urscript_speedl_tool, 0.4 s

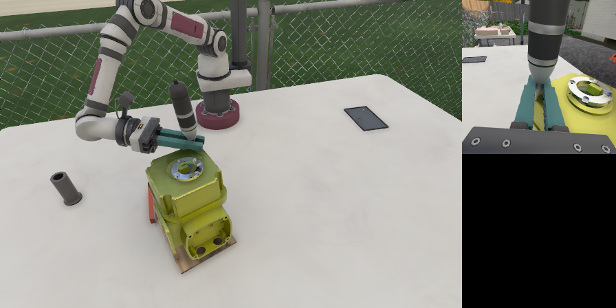R -86 354 450, 98 15 -12, -13 5 -99, 10. Camera 561, -2 65 76, 100 4 0

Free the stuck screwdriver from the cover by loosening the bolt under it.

speedl(in_tool([0.000, 0.000, 0.000, 0.00, 0.00, 0.00]), a=5)
rq_move(230)
